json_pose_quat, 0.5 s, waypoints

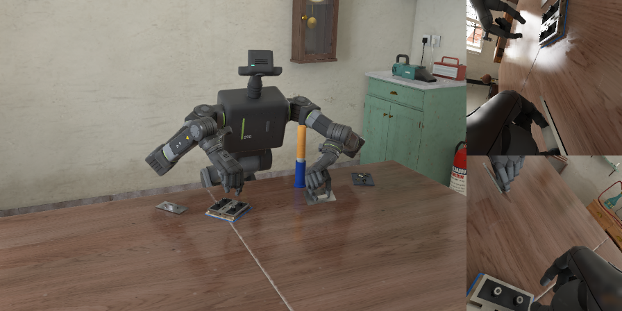R 627 -269 94, 0 1 -100, 85 53 0, 13, tips 15 27 125, 15 67 125, 6 43 74, -10 40 66, -22 39 59. L 701 14 65, 48 1 -88, -2 100 0, 17, tips 17 -24 124, 16 -67 126, 6 -45 62, -10 -43 56, -22 -42 51. Base. Camera 1877 -649 671, -90 28 -33, 30 95 -2
{"right": {"position": [0.627, -0.269, 0.094], "rotation": [0.003, -0.485, -0.874, -0.003], "gripper": 0.013, "thumb": [0.015, 0.027, 0.125], "index": [0.015, 0.067, 0.125], "middle": [0.006, 0.043, 0.074], "ring": [-0.010, 0.040, 0.066], "little": [-0.022, 0.039, 0.059]}, "left": {"position": [0.701, 0.014, 0.065], "rotation": [0.249, -0.012, 0.969, 0.001], "gripper": 0.017, "thumb": [0.017, -0.024, 0.124], "index": [0.016, -0.067, 0.126], "middle": [0.006, -0.045, 0.062], "ring": [-0.010, -0.043, 0.056], "little": [-0.022, -0.042, 0.051]}, "base": [0.000, 0.000, 0.000]}

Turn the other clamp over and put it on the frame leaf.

{"right": {"position": [0.627, -0.269, 0.095], "rotation": [0.002, -0.485, -0.874, -0.003], "thumb": [0.016, 0.026, 0.124], "index": [0.015, 0.068, 0.125], "little": [-0.021, 0.039, 0.059]}, "left": {"position": [0.720, -0.007, 0.059], "rotation": [0.380, 0.088, 0.920, -0.037], "gripper": 0.002, "thumb": [0.018, -0.046, 0.117], "index": [0.019, -0.043, 0.118], "little": [-0.021, -0.042, 0.051]}}
